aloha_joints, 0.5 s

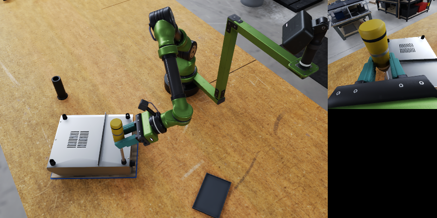R joints -24 34 37 98 -121 98 -86, 448 262 217, 83 -39 -40, -43 -90 1, 36. Camera 634 804 997, -36 -55 -75, -83 56 -1
[-0.425, 0.602, 0.654, 1.717, -2.114, 1.717, -1.507, 0.38]

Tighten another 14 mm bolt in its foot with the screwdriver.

[-0.417, 0.597, 0.658, 1.724, -2.112, 1.709, -1.499, 0.27]
